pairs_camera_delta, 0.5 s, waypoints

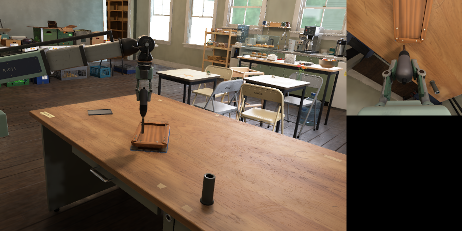R -129 -79 1261, -6 95 30, 100 4 6, 34. Base. Camera 578, 6 -95 -31

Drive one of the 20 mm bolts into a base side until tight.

position x=-11 y=-1 z=+14 rotation rx=+0.1 ry=+0.0 rz=+0.1 grip=-10
